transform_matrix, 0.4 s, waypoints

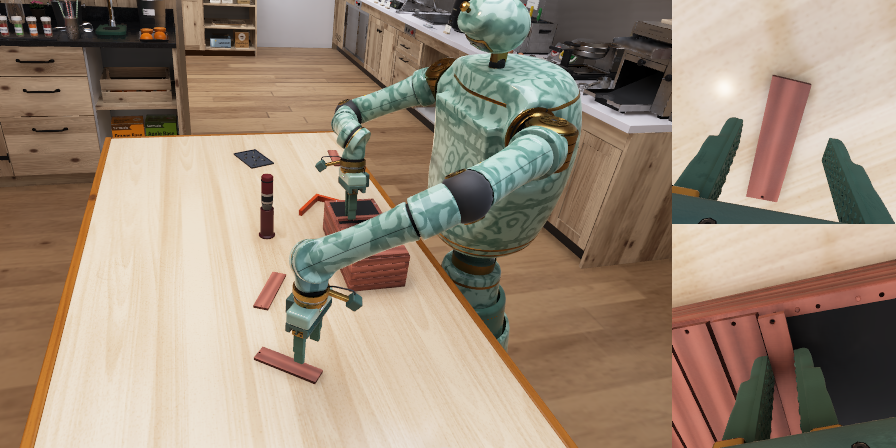R 375 -70 886, 1 19 -98, -3 -98 -19, 17. L 588 354 837, 0 0 -100, 63 78 0, 60. Base. Camera 785 1093 1575, -26 -82 -51, -96 26 7
right matrix: 1.000 -0.027 0.009 0.375 -0.029 -0.981 0.190 -0.070 0.004 -0.190 -0.982 0.886; gripper: 0.017
left matrix: -0.779 0.628 0.001 0.588 0.628 0.779 -0.005 0.354 -0.004 -0.003 -1.000 0.837; gripper: 0.060
base: 0.000 0.000 0.000

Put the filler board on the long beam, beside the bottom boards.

right matrix: 1.000 -0.028 0.009 0.375 -0.029 -0.981 0.190 -0.069 0.004 -0.190 -0.982 0.880; gripper: 0.014
left matrix: -0.778 0.628 0.001 0.591 0.628 0.778 -0.005 0.352 -0.004 -0.003 -1.000 0.808; gripper: 0.054
